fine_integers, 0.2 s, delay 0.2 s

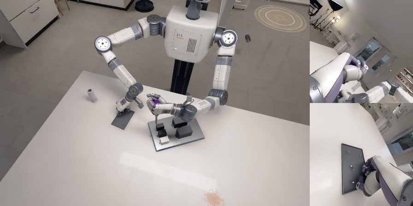R 521 -288 760, -7 -8 -99, 74 -67 0, 5, tips 17 33 106, 18 62 108, 7 43 74, -10 40 66, -21 39 59. L 556 -98 1086, -49 -87 6, -86 47 -20, 0, tips 38 -65 101, 20 -36 72, 6 -35 72, -9 -30 70, -22 -31 70. Base. Camera 1045 81 1784, -54 -16 -83, -30 95 2
52064,-28773,75981,28283,12528,-1428,457,1738,3324,10560,1781,6221,10790,653,4340,7438,-962,4000,6604,-2116,3918,5934,55589,-9755,108617,6595,-14558,10004,0,3817,-6527,10133,1964,-3552,7181,559,-3455,7198,-891,-3011,7012,-2235,-3059,6998,0,0,0

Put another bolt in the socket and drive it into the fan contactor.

51859,-28962,75451,28287,12520,-1503,841,1759,2934,10916,1736,6263,10751,650,4341,7448,-963,3999,6634,-2095,3876,5941,58728,-13592,109341,6691,-14599,10007,0,3354,-6894,10009,2066,-4259,5290,565,-4056,5102,-1057,-4117,4624,-2260,-4058,4498,3,-20,1
